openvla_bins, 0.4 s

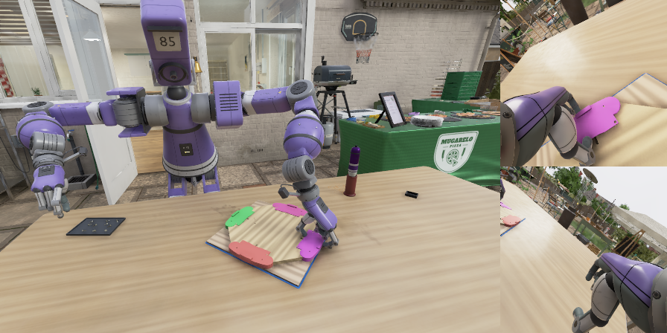R -504 128 616, 16 98 15, 48 5 -87, 37, tips 15 11 114, 15 83 114, 6 44 74, -10 40 66. L 186 220 667, -12 86 49, -82 -37 44, 30, tips 16 -16 110, 16 -77 110, 6 -45 62, -10 -44 55. Base. Camera 464, -3 -93 -36

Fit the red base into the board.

128 128 128 128 128 128 99 128 128 128 128 128 128 128 128 128 128 128 128 129 125 127 128 128 128 84 127 136 132 127 120 132 128 128 128 128 128 128 128 128 128
